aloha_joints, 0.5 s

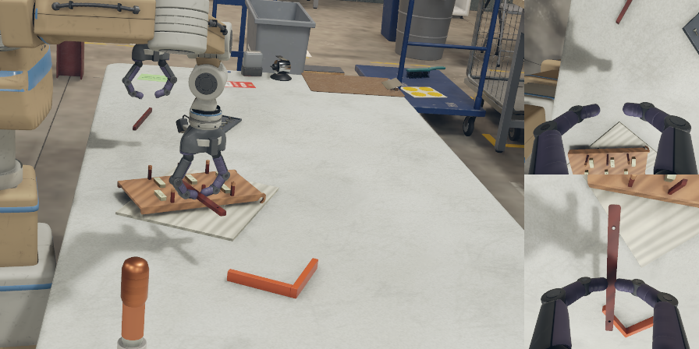R joints 100 32 -112 103 -71 3 142, 383 -246 98, -1 0 -100, 95 32 -1, 8, tips 0 -13 129, 0 11 129. L joints 109 40 -118 111 -70 7 -9, 371 292 131, 0 0 -100, 98 21 1, 29, tips 0 23 130, 0 -23 130. Torso joints 487. Base. Camera 27 -1711 739, 29 89 -36, 96 -27 9
[1.905, 0.703, -2.052, 1.940, -1.229, 0.116, -0.156, 0.23, 0.000, 0.023, 0.130, 0.000, -0.023, 0.130, 1.739, 0.555, -1.953, 1.805, -1.247, 0.049, 2.486, 0.06, 0.000, -0.013, 0.129, 0.000, 0.011, 0.129, 0.487, 0.000, 0.000, 0.000]

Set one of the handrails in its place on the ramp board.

[1.905, 0.703, -2.052, 1.939, -1.229, 0.116, -0.156, 0.23, 0.000, 0.023, 0.130, 0.000, -0.022, 0.130, 1.736, 0.392, -1.969, 1.689, -1.219, 0.090, 2.111, 0.00, 0.000, -0.010, 0.128, 0.000, 0.005, 0.126, 0.487, 0.000, 0.000, 0.000]
